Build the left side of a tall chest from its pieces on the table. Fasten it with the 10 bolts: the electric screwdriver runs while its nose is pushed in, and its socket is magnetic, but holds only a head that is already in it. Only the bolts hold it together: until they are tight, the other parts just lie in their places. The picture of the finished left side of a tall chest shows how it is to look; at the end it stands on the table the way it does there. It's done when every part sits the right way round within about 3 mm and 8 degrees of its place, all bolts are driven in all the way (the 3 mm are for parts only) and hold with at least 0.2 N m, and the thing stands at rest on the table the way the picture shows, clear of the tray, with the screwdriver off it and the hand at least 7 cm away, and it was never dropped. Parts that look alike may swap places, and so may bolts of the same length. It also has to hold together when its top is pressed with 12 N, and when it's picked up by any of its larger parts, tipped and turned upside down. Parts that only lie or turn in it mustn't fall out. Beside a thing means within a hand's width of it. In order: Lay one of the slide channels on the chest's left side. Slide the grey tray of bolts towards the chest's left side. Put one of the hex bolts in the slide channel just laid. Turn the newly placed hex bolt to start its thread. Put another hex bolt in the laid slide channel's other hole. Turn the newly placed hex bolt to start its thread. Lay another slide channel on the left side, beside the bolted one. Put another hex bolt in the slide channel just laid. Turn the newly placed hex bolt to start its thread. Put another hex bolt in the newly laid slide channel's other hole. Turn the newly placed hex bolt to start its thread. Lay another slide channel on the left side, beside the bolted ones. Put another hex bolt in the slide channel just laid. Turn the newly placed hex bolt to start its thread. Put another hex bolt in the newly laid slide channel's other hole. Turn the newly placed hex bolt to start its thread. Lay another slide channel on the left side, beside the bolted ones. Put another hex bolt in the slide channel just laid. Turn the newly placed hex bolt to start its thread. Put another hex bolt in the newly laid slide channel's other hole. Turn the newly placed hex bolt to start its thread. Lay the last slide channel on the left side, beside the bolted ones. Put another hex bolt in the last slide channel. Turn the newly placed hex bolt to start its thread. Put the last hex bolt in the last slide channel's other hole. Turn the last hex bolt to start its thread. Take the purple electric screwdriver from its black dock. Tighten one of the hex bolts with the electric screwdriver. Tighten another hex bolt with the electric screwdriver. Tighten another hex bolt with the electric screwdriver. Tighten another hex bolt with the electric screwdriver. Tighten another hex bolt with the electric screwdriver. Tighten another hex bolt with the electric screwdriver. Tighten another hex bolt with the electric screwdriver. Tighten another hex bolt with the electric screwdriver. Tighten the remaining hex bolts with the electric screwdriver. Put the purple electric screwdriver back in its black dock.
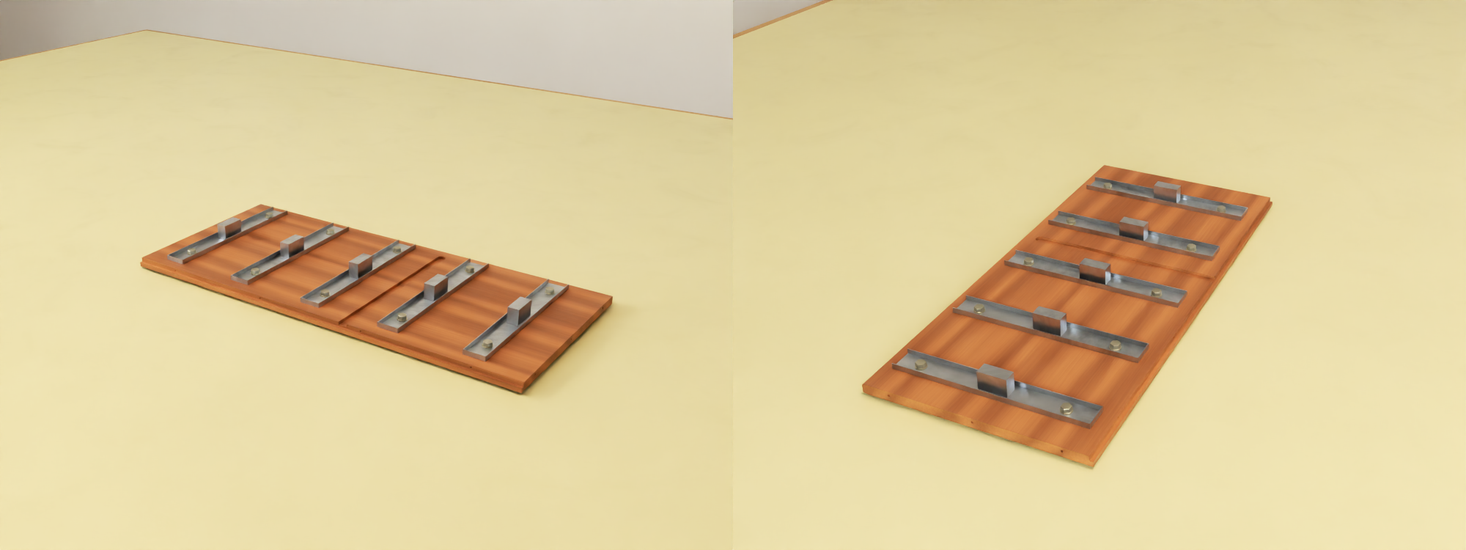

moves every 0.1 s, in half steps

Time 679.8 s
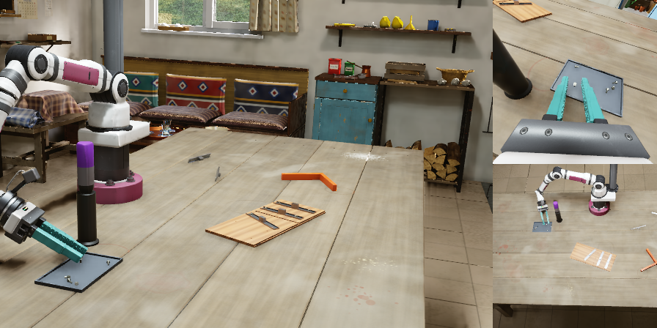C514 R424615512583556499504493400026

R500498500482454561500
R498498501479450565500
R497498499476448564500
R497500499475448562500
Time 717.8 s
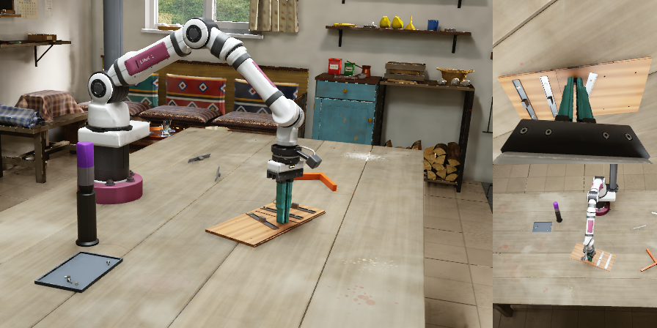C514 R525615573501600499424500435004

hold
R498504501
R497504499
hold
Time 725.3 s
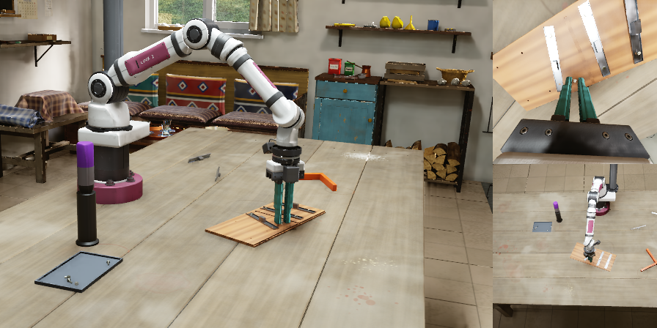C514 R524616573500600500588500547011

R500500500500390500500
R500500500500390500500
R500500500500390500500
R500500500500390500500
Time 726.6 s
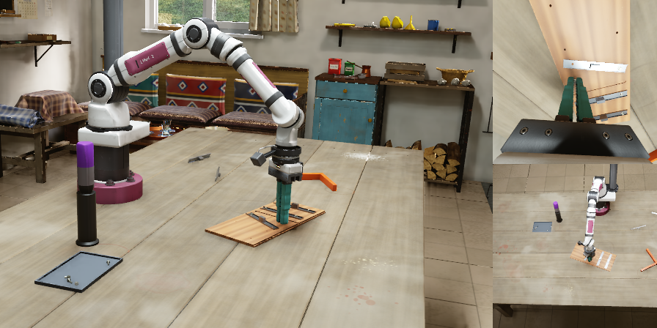C514 R525616573501600500448500586004

hold
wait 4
R500500500500502500500
R500502500500532500500
R500502500500572500500
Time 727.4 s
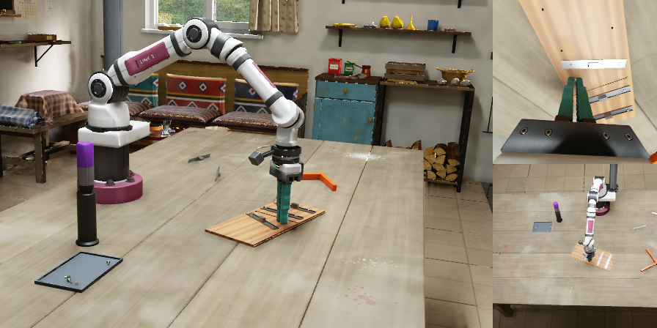C514 R525616573501600500464500593004

R500504500500592500500
R500504500500598500500
R500504500500600500500
R500504500500602500500
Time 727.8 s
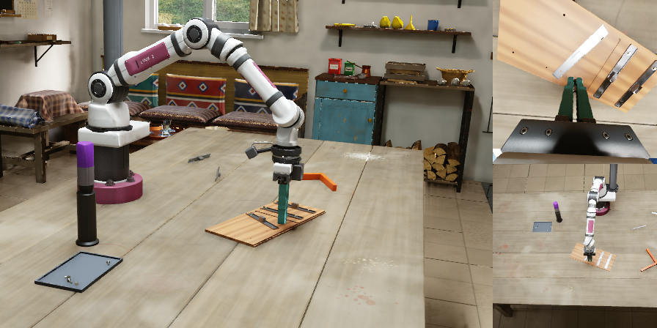C514 R524616573500600500537500593004

R500504500502602499500
R500506500502600499500
R500504500500600500500
R500504500500602500500
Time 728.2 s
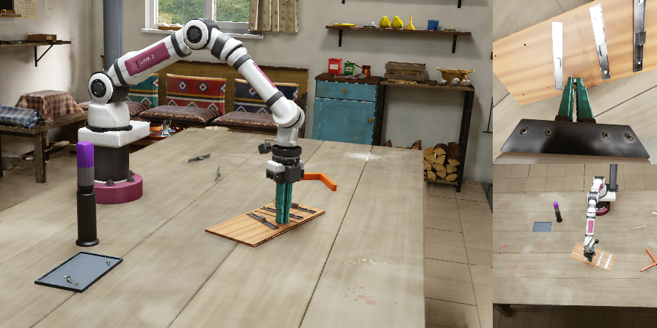C514 R524616573500600500586500550004

R500504500500602500500
R500504500500600500500
R500504500500600500500
R500504500501600497500
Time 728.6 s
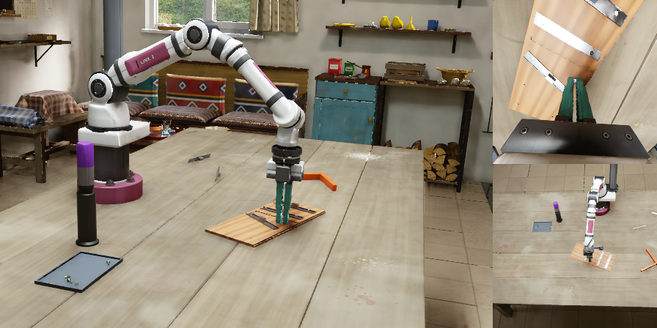C514 R524616573500600500595500468004

R500504500499602498500
R500504500500602500500
R500504500500600500500
R500504500500600500500
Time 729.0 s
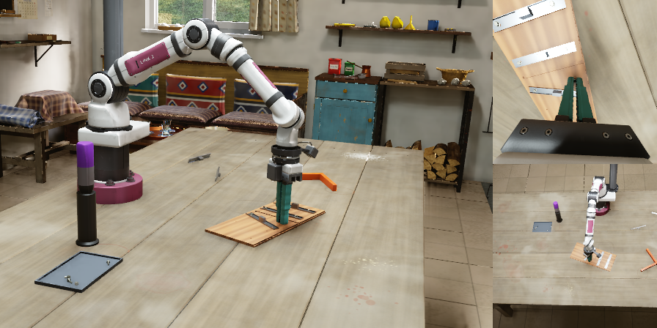C514 R524616573500600500546500411004

R500504500500600500500
R500504500500602500500
R500504500499602498500
R500504500499600498500
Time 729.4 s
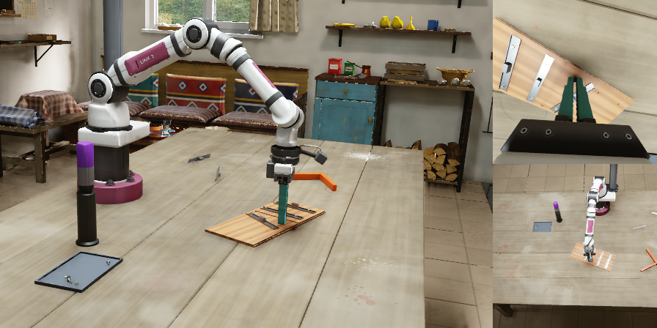C514 R524616574501600500472500404004

R500504500500570500500
R500504500500530500500
hold
hold
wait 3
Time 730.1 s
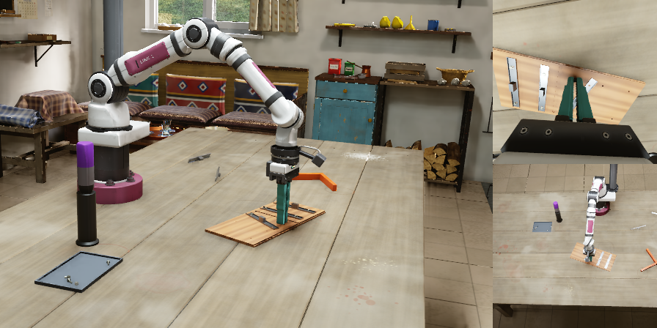C514 R524616574501600500451500413004

R500500500
R500498500
hold
hold
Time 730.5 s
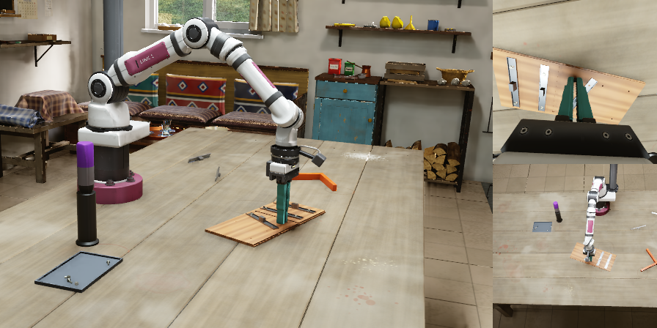C514 R524616574501600500451500413004

hold
hold
hold
hold
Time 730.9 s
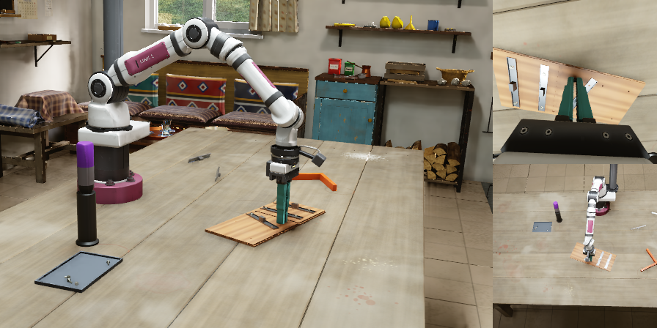C514 R524616574501600500451500413004

hold
hold
hold
hold
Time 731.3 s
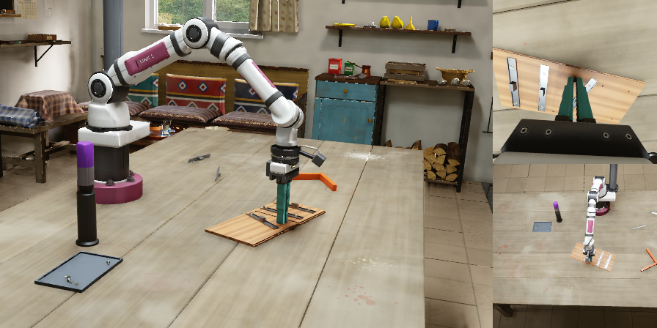C514 R524616574501600500451500413004

hold
hold
hold
hold
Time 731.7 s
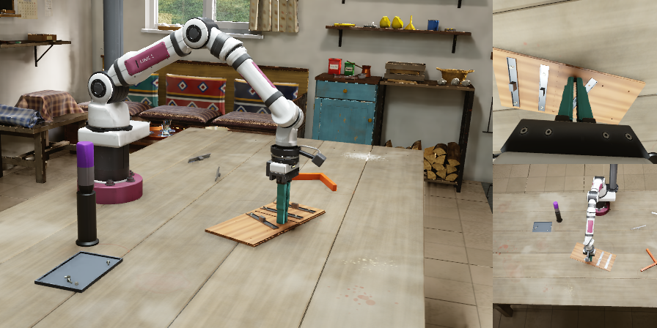C514 R524616574501600500451500413004

hold
hold
hold
hold
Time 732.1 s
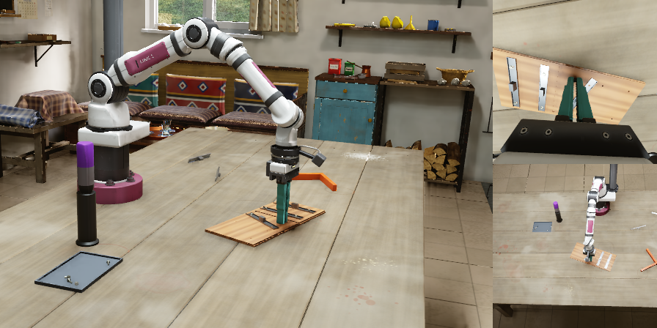C514 R524616574501600500451500413004

hold
hold
hold
hold
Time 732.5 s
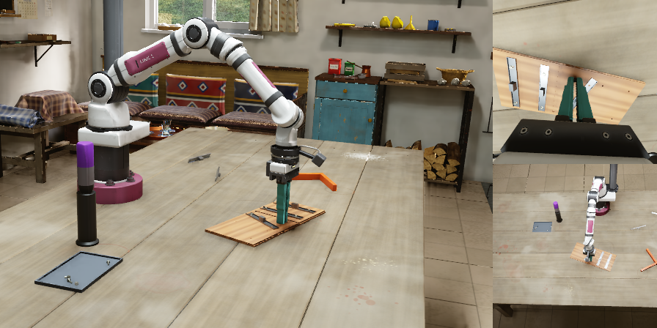C514 R524616574501600500451500413004

hold
hold
hold
hold
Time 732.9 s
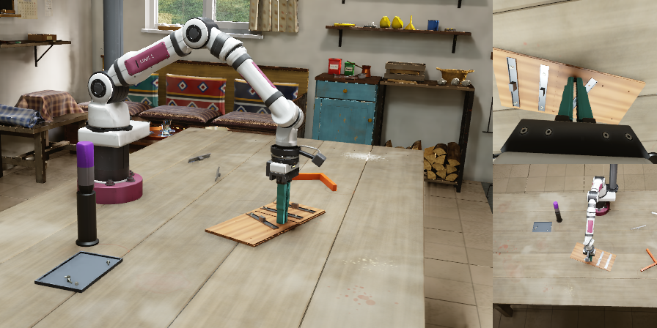C514 R524616574501600500451500413004

hold
hold
hold
hold
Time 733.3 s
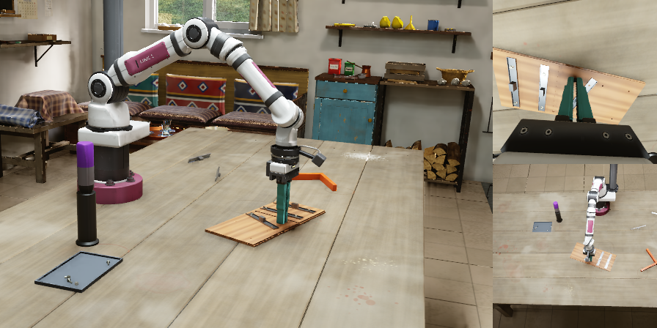C514 R524616574501600500451500413004

hold
hold
hold
hold
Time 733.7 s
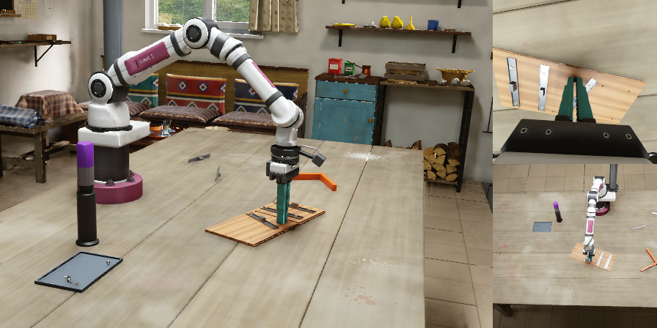C514 R524616574501600500451500413004

hold
hold
hold
hold
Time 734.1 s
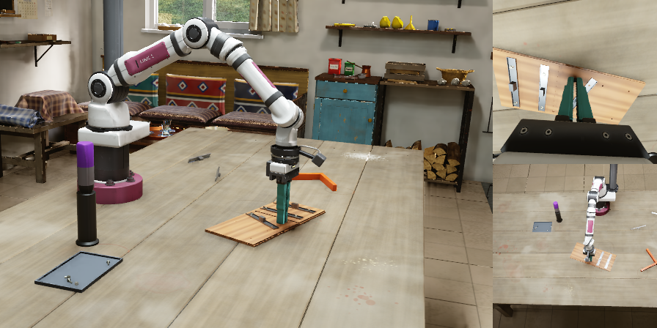C514 R524616574501600500451500413004

hold
hold
hold
hold
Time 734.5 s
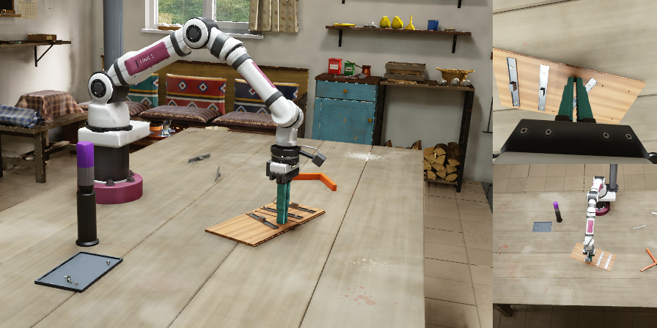C514 R524616574501600500451500413004

hold
hold
hold
hold
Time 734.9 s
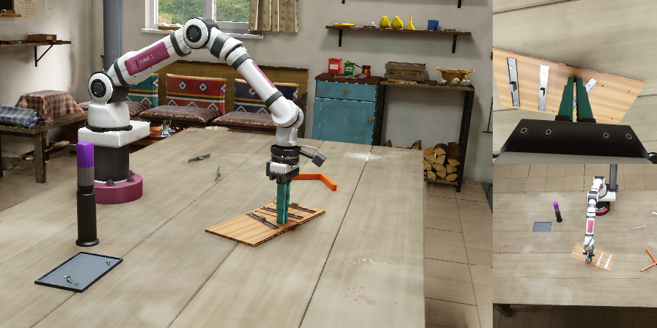C514 R524616574501600500451500413004

hold
hold
hold
hold
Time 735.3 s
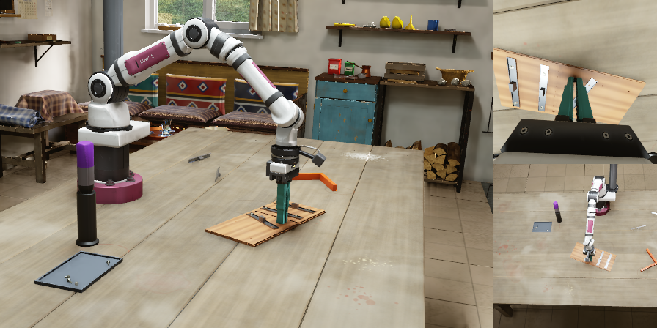C514 R524616574501600500451500413004

hold
hold
hold
hold
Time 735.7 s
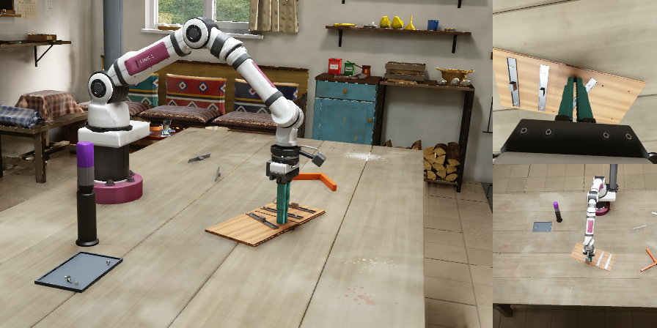C514 R524616574501600500451500413004

hold
hold
hold
hold
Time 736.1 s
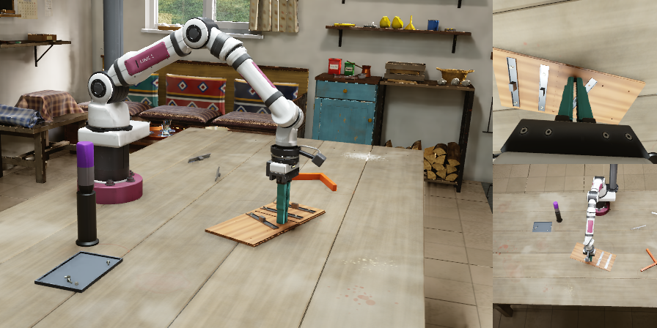C514 R524616574501600500451500413004

hold
hold
hold
hold
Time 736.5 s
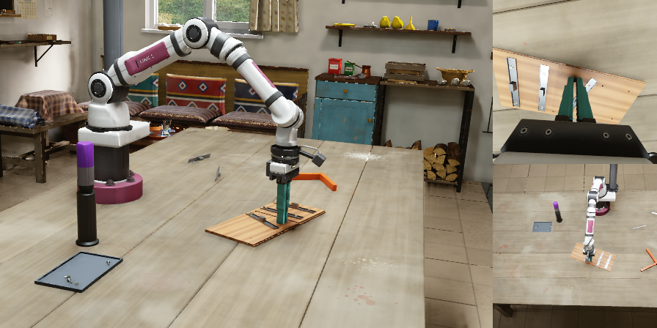C514 R524616574501600500451500413004

hold
hold
hold
hold
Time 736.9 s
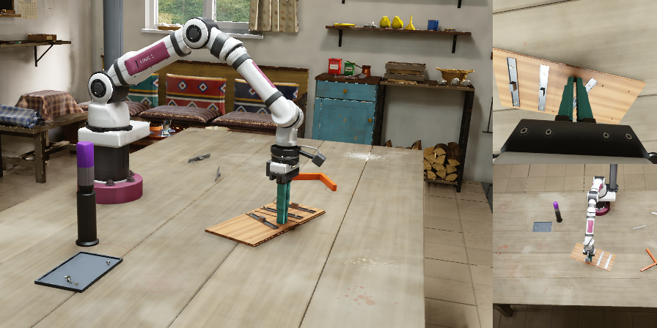C514 R524616574501600500451500413004

hold
hold
hold
hold
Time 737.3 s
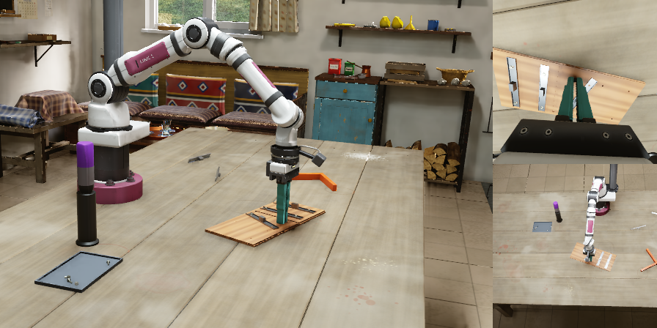C514 R524616574501600500451500413004

hold
hold
hold
hold
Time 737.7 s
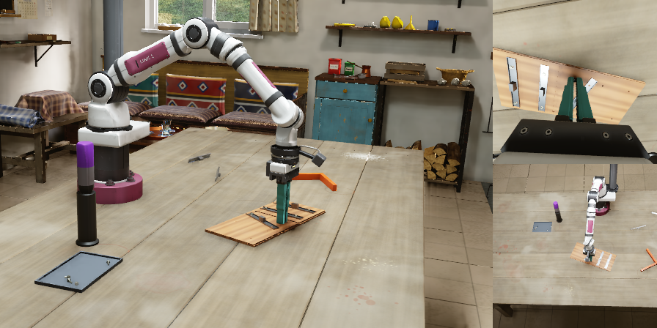C514 R524616574501600500451500413004

hold
hold
hold
hold
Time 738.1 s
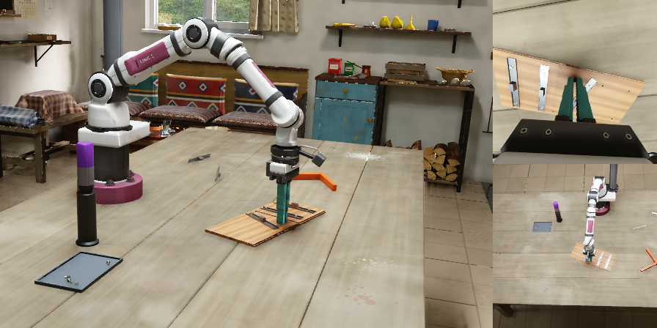C514 R524616574501600500451500413004

hold
hold
hold
hold
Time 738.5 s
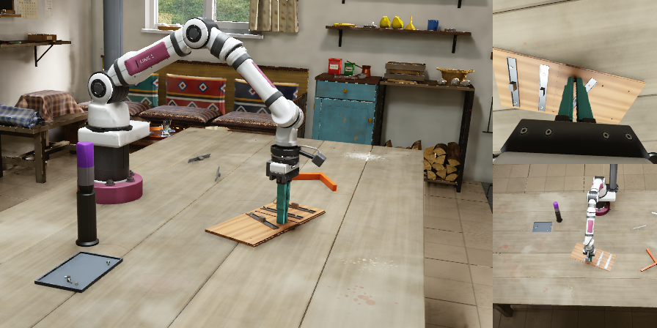C514 R524616574501600500451500413004

hold
hold
hold
hold
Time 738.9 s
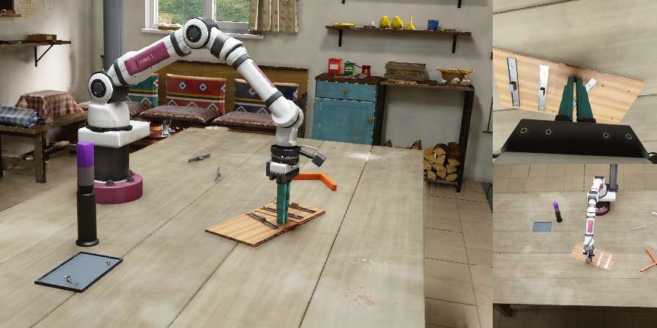C514 R524616574501600500451500413004

hold
hold
hold
hold
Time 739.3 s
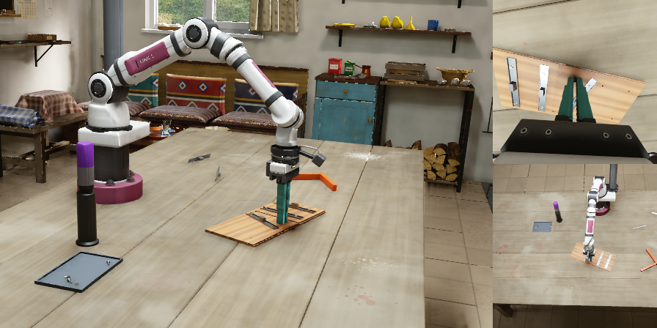C514 R524616574501600500451500413004

hold
hold
hold
hold
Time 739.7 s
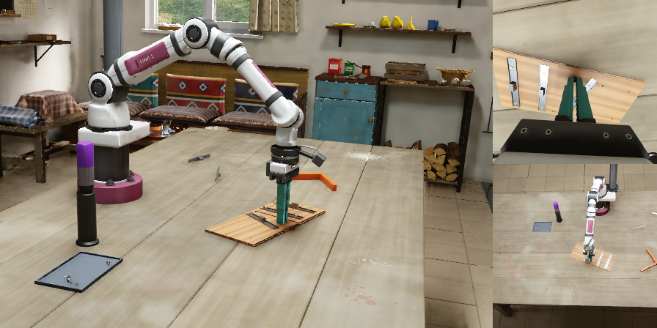C514 R524616574501600500451500413004

hold
hold
hold
hold
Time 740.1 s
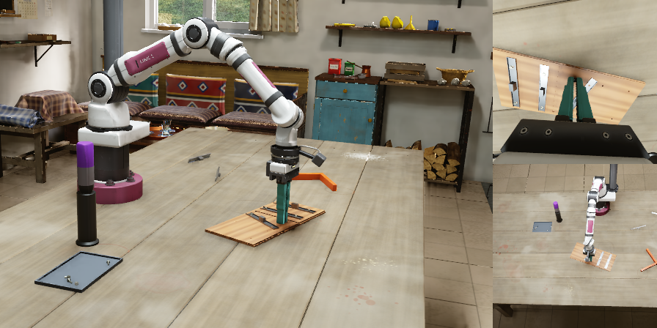C514 R524616574501600500451500413004

hold
hold
hold
hold
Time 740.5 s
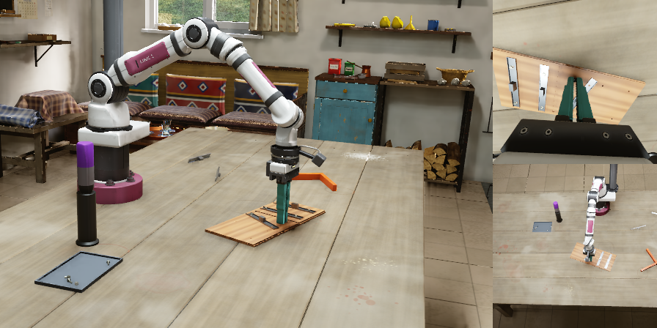C514 R524616574501600500451500413004

hold
hold
hold
hold
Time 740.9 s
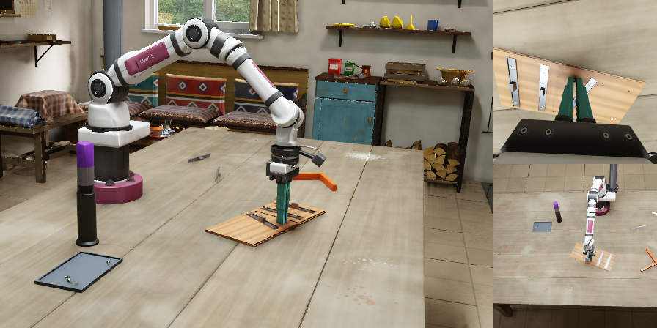C514 R524616574501600500451500413004

hold
hold
hold
hold
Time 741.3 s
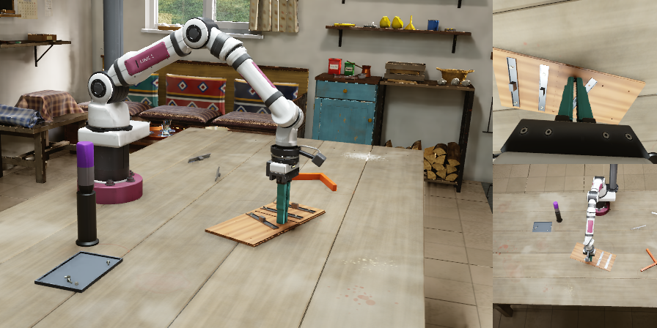C514 R524616574501600500451500413004

hold
hold
hold
hold
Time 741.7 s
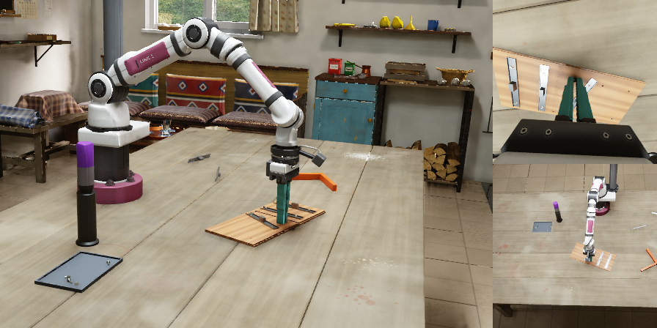C514 R524616574501600500451500413004

hold
hold
hold
hold
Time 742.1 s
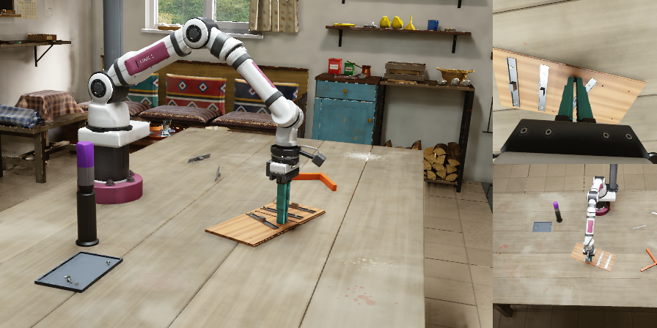C514 R524616574501600500451500413004

R500500500
R500502500
hold
R500502500
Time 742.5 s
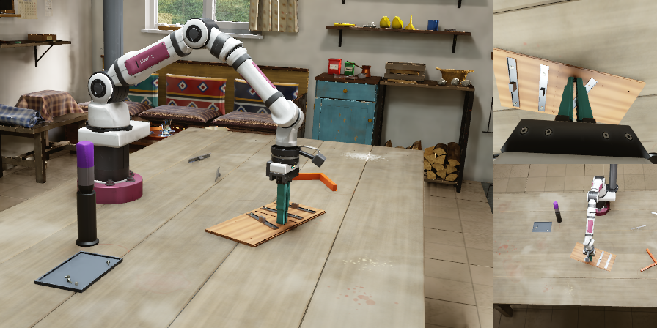C514 R524616574501600500451500413004

hold
hold
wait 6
R500502500500484500500
R500502500500444500500
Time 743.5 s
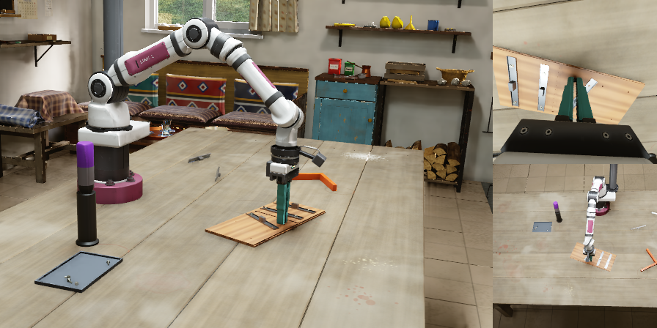C514 R524616574501600500456500410004

R500502500500410500500
R500502500500398500500
R500502500500396500500
R500502500500394500500
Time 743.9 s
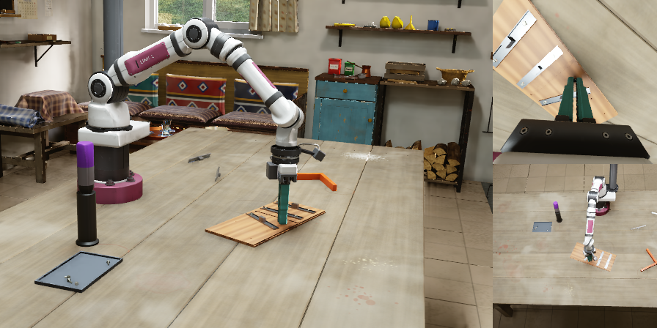C514 R524616573501600500526499403004

R500502500500394500500
R500502500500396500500
R500502500498396501500
R500502500498396501500
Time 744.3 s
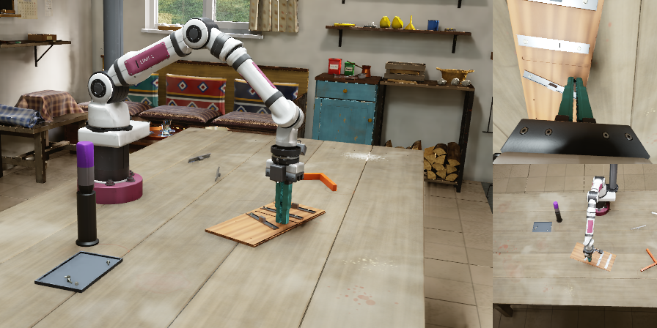C514 R524616573501600499587499450004

R500504500500394500500
R500502500500394500500
R500502500500396500500
R500502500498396501500
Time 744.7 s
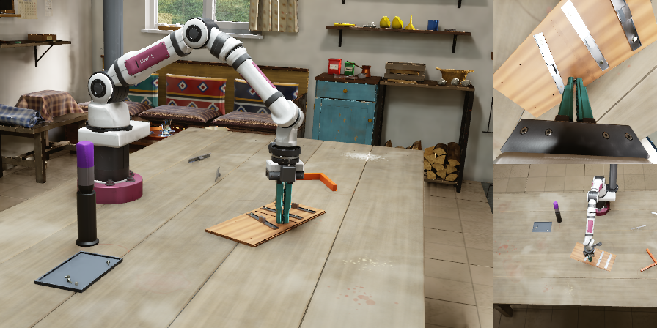C514 R524616573501600500596499527004

R500502500498396501500
R500502500500396500500
R500502500500396500500
R500502500498396501500
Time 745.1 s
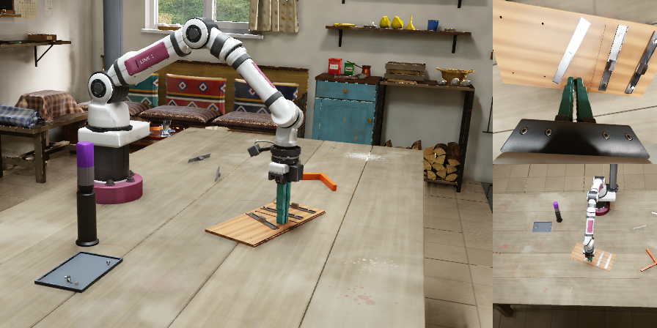C514 R524616573502600500549499587004

R500502500498396501500
R500502500500396500500
R500502500500398500500
R500502500499396498500
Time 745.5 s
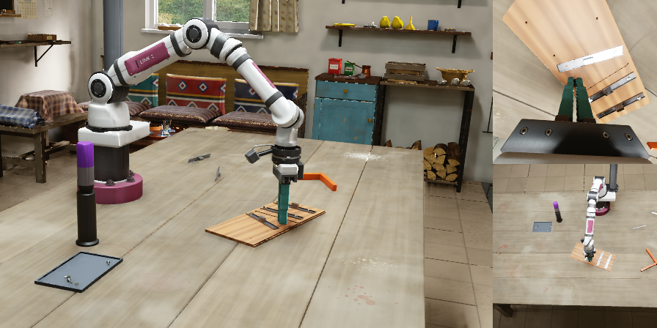C514 R525616573501600501473500596004

R500502500499396498500
R500502500498396501500
R500502500498396501500
R500502500499396498500
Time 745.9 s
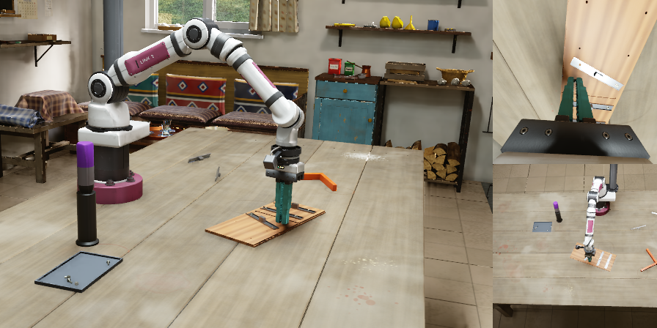C514 R525616573500600500412500548004

R500502500499398498500
R500502500500398500500
R500502500500396500500
R500502500499396498500
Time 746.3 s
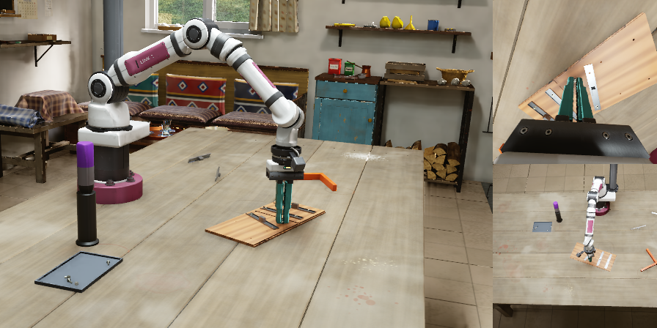C514 R524616574500600501402500481004

R500504500499414498500
R500504500500454500500
R500504500500486500500
hold
